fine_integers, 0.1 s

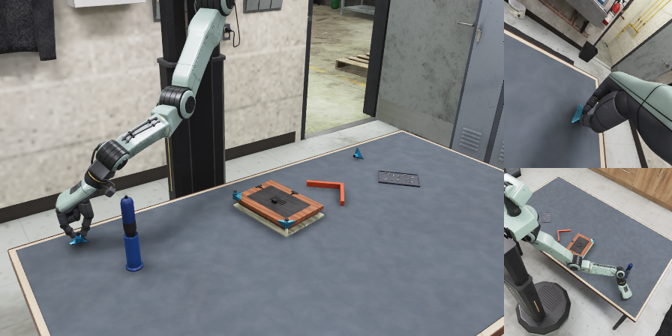R 359 -646 42, -6 2 -100, -35 -94 0, 0, tips 20 43 149, 21 70 151, 9 54 76, -13 52 68. Base. Camera 1615 -898 836, -74 51 -44, 56 83 1
35875,-64596,4155,-30823,5509,1033,42,1959,4252,14859,2131,7030,15051,850,5377,7590,-1332,5208,6778,0,0,0

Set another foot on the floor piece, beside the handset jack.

35821,-64569,4941,-30822,5511,1025,0,2123,5003,14652,2242,6291,14803,844,5344,7617,-1331,5218,6781,-15,1,0
